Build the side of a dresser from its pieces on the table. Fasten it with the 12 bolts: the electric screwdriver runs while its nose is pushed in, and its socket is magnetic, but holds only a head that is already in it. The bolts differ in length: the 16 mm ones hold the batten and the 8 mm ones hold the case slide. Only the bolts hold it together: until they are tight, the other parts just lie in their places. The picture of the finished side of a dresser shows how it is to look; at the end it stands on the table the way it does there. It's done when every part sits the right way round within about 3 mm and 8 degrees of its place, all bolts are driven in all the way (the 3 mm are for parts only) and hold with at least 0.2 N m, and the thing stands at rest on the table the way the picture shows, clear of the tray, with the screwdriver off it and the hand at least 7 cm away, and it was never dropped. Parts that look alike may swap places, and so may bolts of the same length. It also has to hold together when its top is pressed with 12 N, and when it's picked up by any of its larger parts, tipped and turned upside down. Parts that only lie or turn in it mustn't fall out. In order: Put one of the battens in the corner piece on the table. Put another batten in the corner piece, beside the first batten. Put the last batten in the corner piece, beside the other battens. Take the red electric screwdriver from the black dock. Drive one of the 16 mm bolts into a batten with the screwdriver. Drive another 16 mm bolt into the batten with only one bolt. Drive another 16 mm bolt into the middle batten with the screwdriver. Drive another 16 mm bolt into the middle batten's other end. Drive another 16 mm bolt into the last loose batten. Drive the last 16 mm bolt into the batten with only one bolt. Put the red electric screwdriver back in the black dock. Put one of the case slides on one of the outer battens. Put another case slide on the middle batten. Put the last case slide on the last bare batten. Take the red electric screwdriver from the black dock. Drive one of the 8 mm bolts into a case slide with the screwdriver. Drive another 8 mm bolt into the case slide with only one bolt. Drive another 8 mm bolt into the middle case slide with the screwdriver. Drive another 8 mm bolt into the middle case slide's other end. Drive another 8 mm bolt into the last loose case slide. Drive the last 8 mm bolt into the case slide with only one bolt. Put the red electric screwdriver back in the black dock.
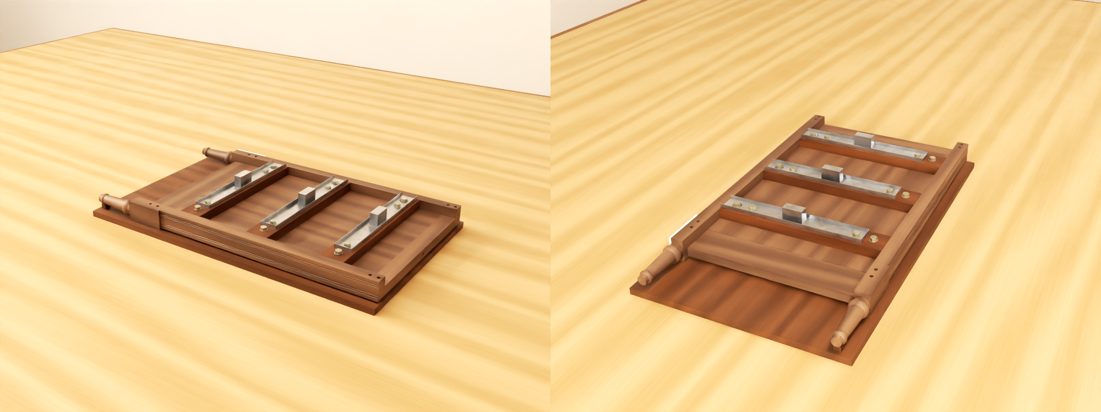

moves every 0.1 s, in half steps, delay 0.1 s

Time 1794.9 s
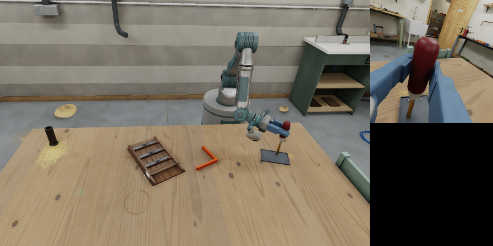C534 R637683495587514452452501412032e581591570

R501500497
R499500489500498500500
R496500477
R494500469498496501500
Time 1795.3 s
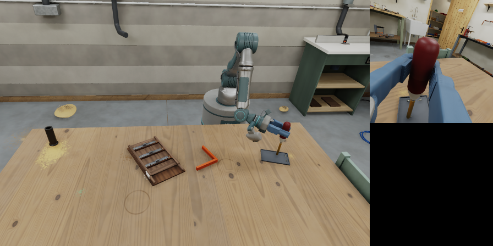C534 R636684493587514453453502412032e581591570

R494498464498496501500
R492498464498496501500
R492498463
R492500468498498501500
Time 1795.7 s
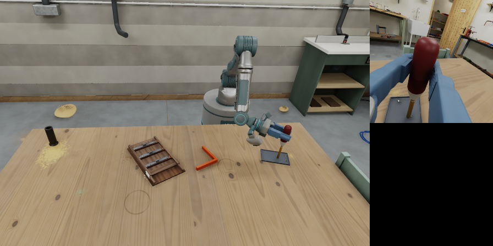C534 R635684485589514456455502411032e580594566

R494500476
R498500487
R498498496
hold
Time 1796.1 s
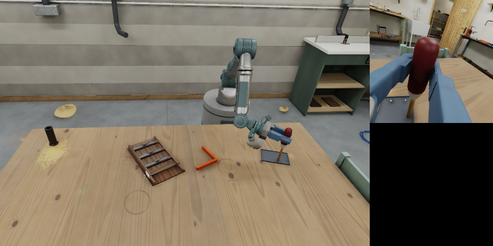C534 R634684481589515457456502410032e579597564

R501496502
R501492502
R501488502
R501484502
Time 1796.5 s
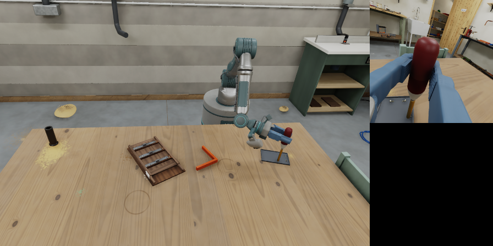C534 R634683481589515456456501410032e579596564

R502482504498498501500
R510484511494494505500
R520486517490488512500
R530492528487482519500
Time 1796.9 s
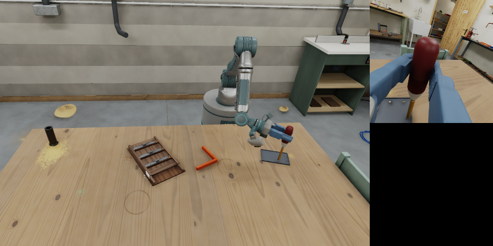C534 R636681482590517460460495409032e580594566

R536496535482478525500
R542500547476472529500
R542506555473466530500
R539512562471464530500
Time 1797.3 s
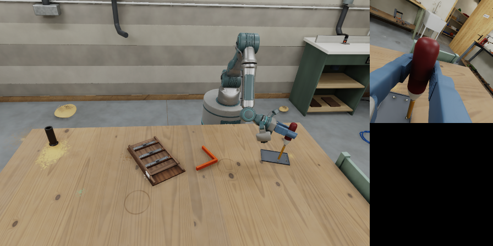C534 R645681491592530474481474405032e584590571

R532520565471462531500
R524524567471462531500
R515528565471462529500
R506532563470460527500
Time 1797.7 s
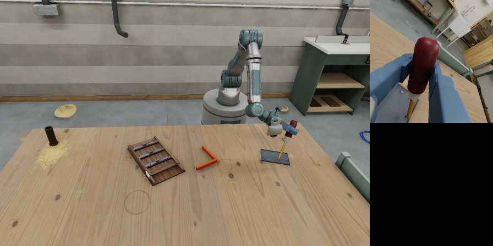C534 R650686503589544489511455411032e587588574

R498536563471460525500
R489540561471458523500
R484538556471460521500
R480534544474464519500
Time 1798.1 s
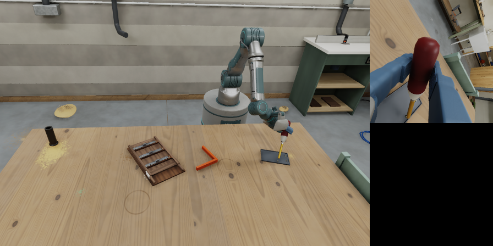C534 R649696517580560504547441434032e589586577

R481530535478472516500
R484526526484478511500
R489518519490486508500
R495508511
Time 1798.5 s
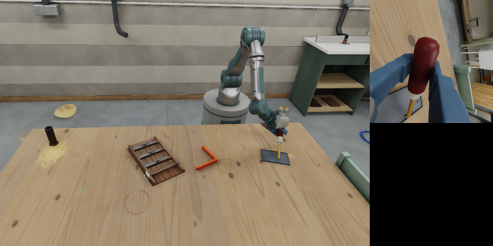C534 R646701522574567509561439450032e590586578

R498500503499498502500
R499496502
hold
hold
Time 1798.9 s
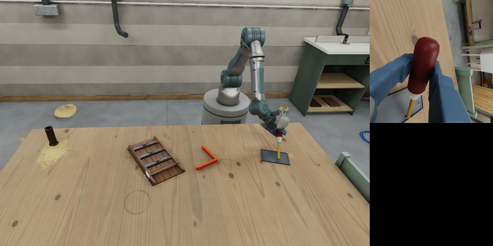C534 R645702523573568509563439451032e590586577

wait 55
R496500502
R492504504500498500500
R489506504500496500500
R492504504498496499500
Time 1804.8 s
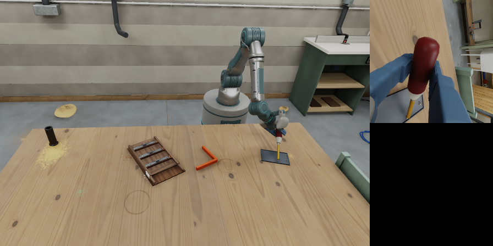C534 R644703523573567510563439452032e590587576

R495502503
R498498503500498500500
hold
hold
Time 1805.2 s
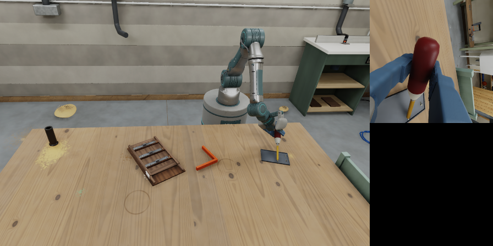C534 R644704523573567511563438453032e589587576

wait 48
R499498502
R500500500500500503500
hold
R501498498
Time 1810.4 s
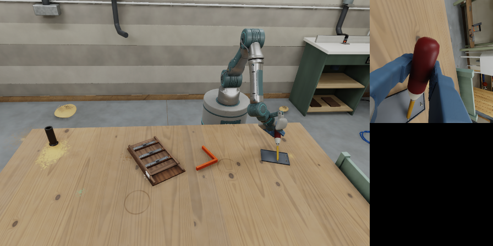C534 R644705523573568512564439453032e590587575

R500496497
hold
R498496499
R497498497
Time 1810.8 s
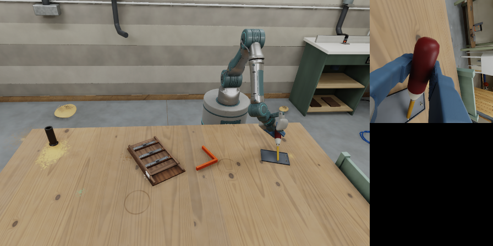C534 R644705522573568512564439453032e590588575

R498498496
R498498496
R498498499501498506500
R499500502503494513500
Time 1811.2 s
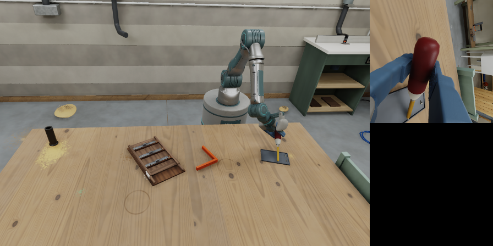C534 R644705521572568511564439453032e590588575

R499500504503490518500
R499500504503488521500
R497498503503494508500
R500494500500506489500
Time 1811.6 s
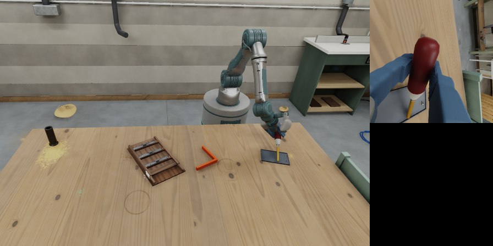C534 R644705522562576518574449457032e592588575

R499492499494514475500
R499490499495518470500
R498490499498518472500
R498490499497516475500
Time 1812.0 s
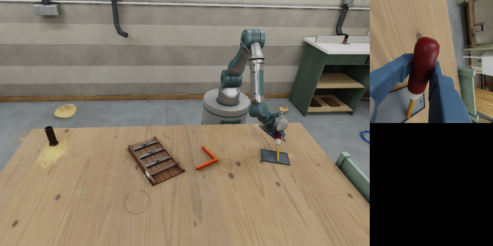C534 R644704521576565508560436452032e588588574

R500496500500506490500
R498500503503494509500
R498504506506486523500
R498504506507484529500
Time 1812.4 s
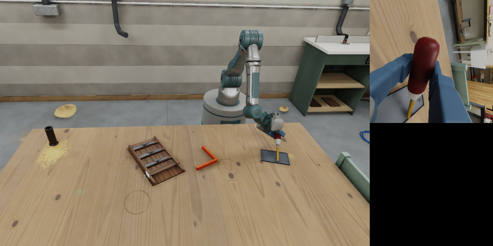C534 R643704521577563507558434452032e588588574

R499502504503488522500
R500498503502494510500
R500494503
R501492508
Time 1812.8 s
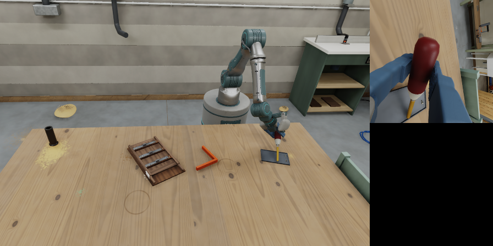C534 R643705521568572514569444455032e591588575

R501488511500500500500
R501484511
R501482508
R502484507
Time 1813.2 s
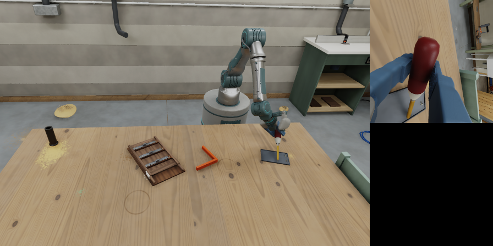C534 R644703523568572514569444454032e591586577

R502486504
hold
hold
hold
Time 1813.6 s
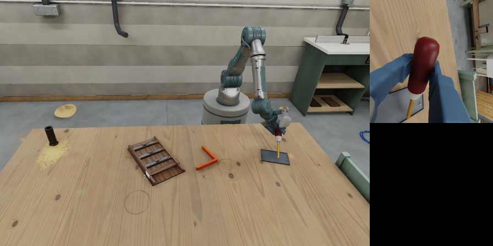C534 R644702524568572514569444454032e591585578

hold
hold
hold
hold
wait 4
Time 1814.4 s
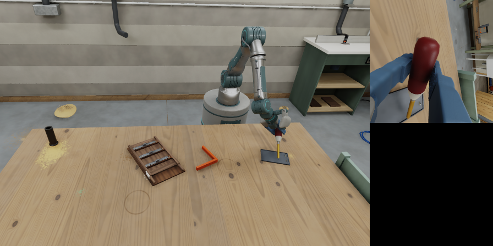C534 R644702524568572514569444454032e591585578

hold
hold
hold
hold
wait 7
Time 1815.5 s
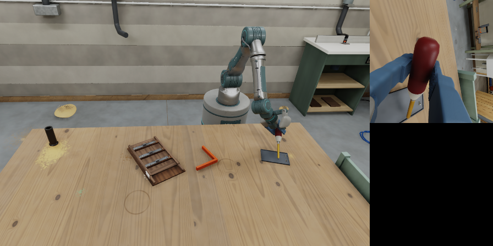C534 R644702524568572514569444454032e591585578

hold
hold
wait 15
R496494502
R492480500500502500500
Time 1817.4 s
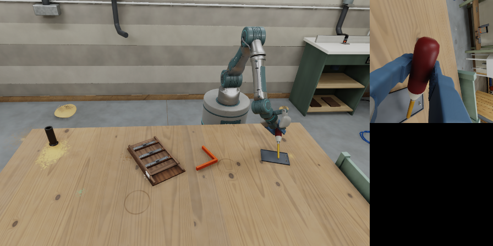C534 R644702524568572514569444454032e591585578

R483464498501508499500
R477452487503522497500
R469448474505536491500
R457448464507544490500
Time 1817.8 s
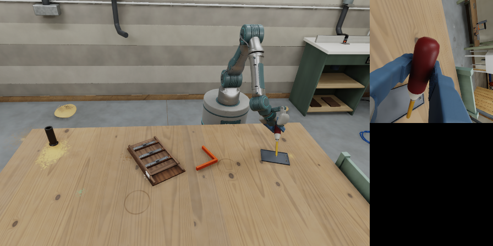C534 R641696522570571510565443449032e588583582

R442448457508548488500
R430450458508548489500
R420456457507546488500
R412460459506544487500
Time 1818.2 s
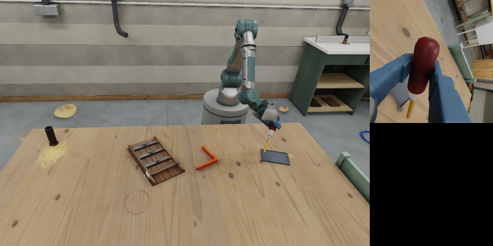C534 R630686514576564489539443428032e582579590

R406462457505542487500
R401462458506540487500
R399464458505538488500
R399466459504538488500
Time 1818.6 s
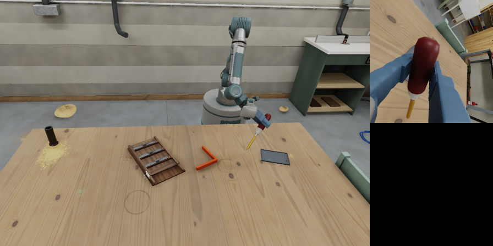C534 R607677503575557467505445417032e573577595

R398468459503538488500
R397472462503536488500
R397474465504534487500
R396476465503532487500
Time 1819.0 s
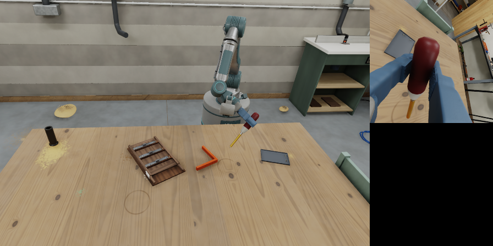C534 R588672496570552451481447417032e568577596

R397476466502532487500
R395478468501532487500
R395478471500532487500
R394480475500532487500
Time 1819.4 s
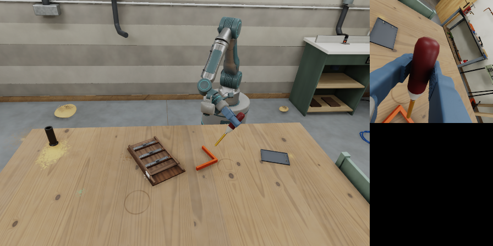C534 R563667488561545435454453425032e559579595

R394482475499530487500
R393486479500530486500
R391488480499530486500
R391486483498530486500
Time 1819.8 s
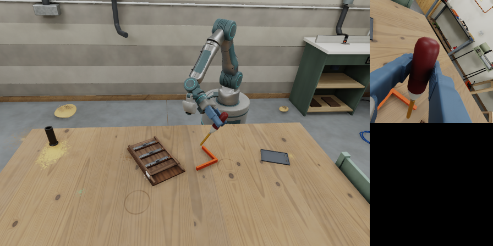C534 R540665482550539423434460437032e552582593

R391486485499530487500
R391488485498528487500
R391492487497528485500
R390492490496528485500
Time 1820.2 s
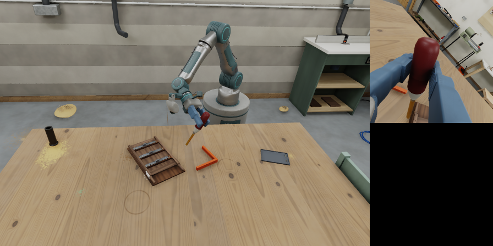C534 R519663479539535414420466450032e546585593

R389492493496530485500
R389492495496530484500
R387494496495530484500
R387496498494530484500
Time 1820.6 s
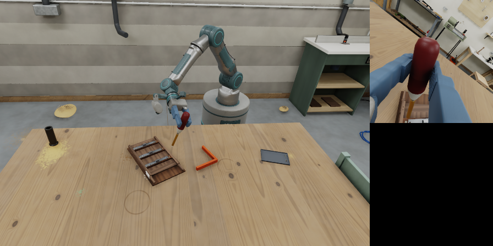C534 R493662477522528406407476471032e535591591

R388500503493530485500
R389504506493530483500
R389508511492530484500
R392512512491532482500
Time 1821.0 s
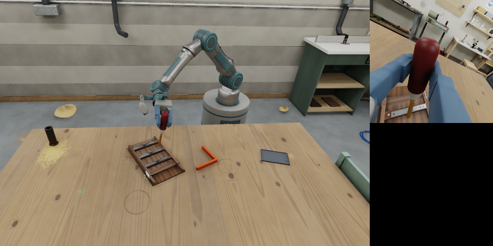C534 R468663477505521402401487492032e526598590

R400518514490530483500
R422522513490526486500
R442526512492520490500
R469524509495512494500
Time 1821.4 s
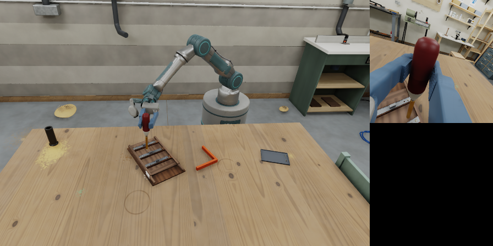C534 R449668480488515402401499512032e519604589

R484524504
R494512503
hold
hold
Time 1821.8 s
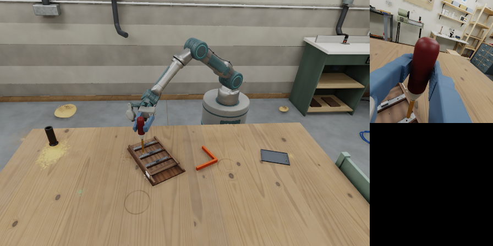C534 R445673481485514402401500515032e517607588

hold
hold
hold
hold
hold
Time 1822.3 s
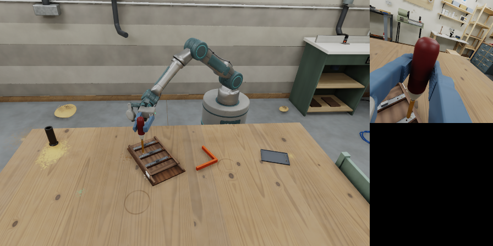C534 R445673481485514402401500515032e517607588

hold
hold
hold
hold
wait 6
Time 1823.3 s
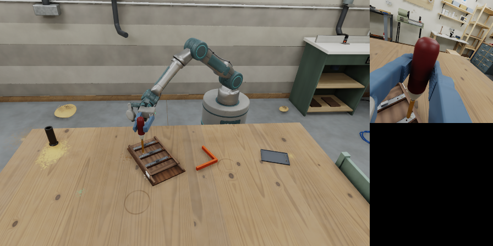C534 R445673481485514402401500515032e517607588

hold
hold
hold
hold
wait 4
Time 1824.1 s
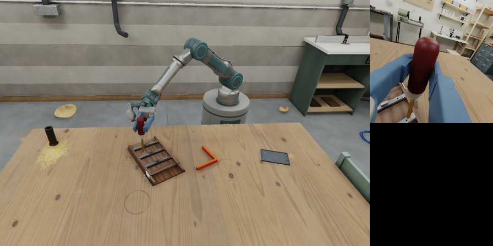C534 R445673481485514402401500515032e517607588

hold
hold
hold
hold
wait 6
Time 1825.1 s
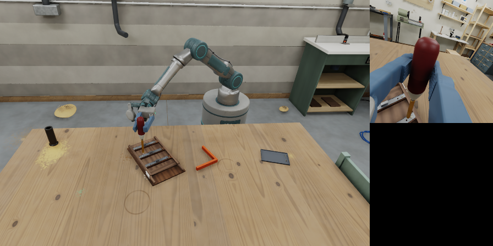C534 R445673481485514402401500515032e517607588

hold
hold
hold
hold
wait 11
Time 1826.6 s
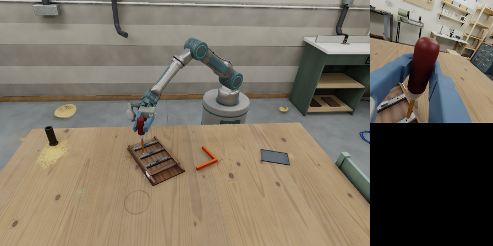C534 R445673481485514402401500515032e517607588

hold
hold
hold
hold
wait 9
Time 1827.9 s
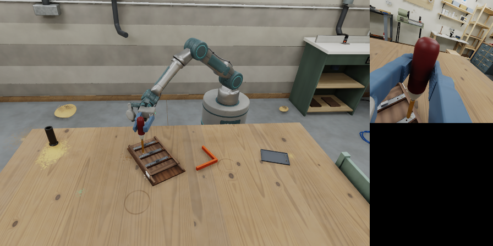C534 R445673481485514402401500515032e517607588

hold
hold
hold
hold
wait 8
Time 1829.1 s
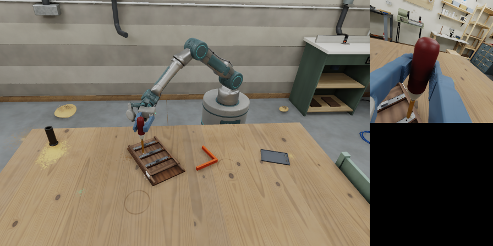C534 R445673481485514402401500515032e517607588

hold
hold
hold
hold
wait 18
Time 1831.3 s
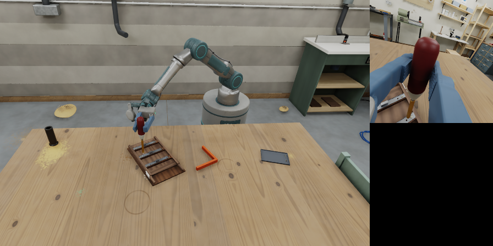C534 R445673481485514402401500515032e517607588

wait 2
R504498501
R504506501
R505510503
R503508504
R503504504
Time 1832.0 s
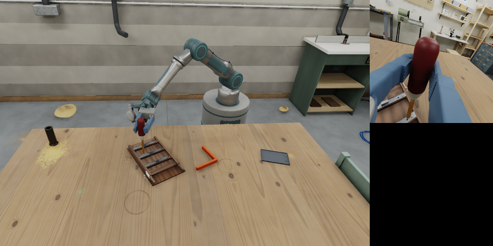C534 R445675481485514402401500515032e517608588

R503502504
hold
hold
hold
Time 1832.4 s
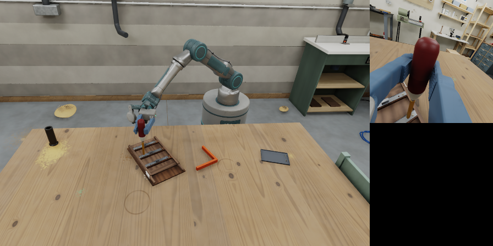C534 R445676481485514402401500515032e517608588

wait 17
R500496502
hold
R500500500
R502500502
R502500502
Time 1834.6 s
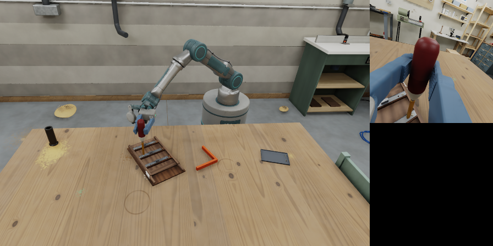C534 R445676481485514402401500515032e516609588

R503498504
R502498502
R500500502
hold
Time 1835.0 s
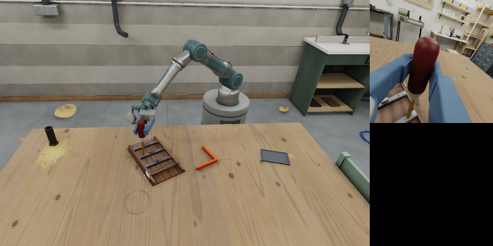C534 R445677481485514402401500515032e516609587

R501498504
R503498504
R502500502
R502500502
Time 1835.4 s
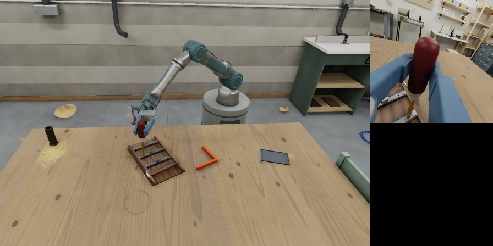C534 R445678481485514402401501515032e516609587

hold
R500496502
hold
hold
